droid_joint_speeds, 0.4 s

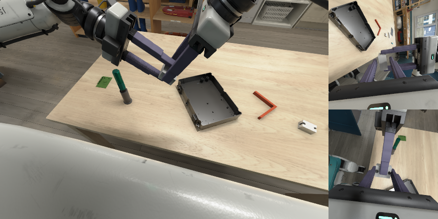R joints 96 22 -74 100 -76 78 -10, 411 68 333, 0 50 -87, 100 0 0, 55. L joints 92 66 -87 114 -41 53 33, 411 81 331, 0 -87 -50, 0 -50 87, 46. Torso joints 367. Base. Camera 138 17 562, 53 13 -84, 24 -97 0

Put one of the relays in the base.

[0.00, 0.00, 0.00, 0.00, 0.00, 0.00, 0.00, 0.65, 0.03, 0.13, 0.08, -0.08, 0.11, 0.22, -0.07, 0.64, 0.000, 0.000, 0.000, 0.000]
